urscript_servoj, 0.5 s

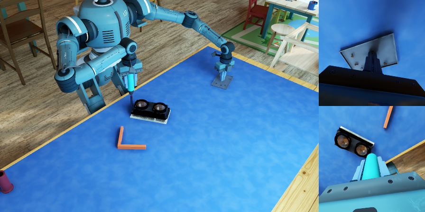R joints 81 40 -75 126 -91 101 -74, 346 -123 200, 1 0 -100, -36 -93 0, 34. L joints 60 56 -72 63 79 -76 -11, 509 469 15, 0 0 -100, 28 96 0, 2. Torso joints 370. Base. Camera 1230 -883 1056, -51 56 -65, 73 68 2
servoj([1.4132, 0.6975, -1.3161, 2.1934, -1.5889, 1.7682, -1.2889]) # right
rq_move(177) # right
servoj([1.0556, 0.9819, -1.2598, 1.0958, 1.3774, -1.3303, -0.1941]) # left
rq_move(251) # left
set_torso([0.370])
set_base([0.000, 0.000, 0.0000])

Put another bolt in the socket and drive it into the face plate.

servoj([1.4150, 0.6968, -1.3148, 2.1936, -1.5869, 1.7699, -1.2875]) # right
rq_move(255) # right
servoj([1.0892, 1.0162, -1.2390, 1.1601, 1.3882, -1.3965, -0.1520]) # left
rq_move(248) # left
set_base([0.000, 0.000, -0.0001])
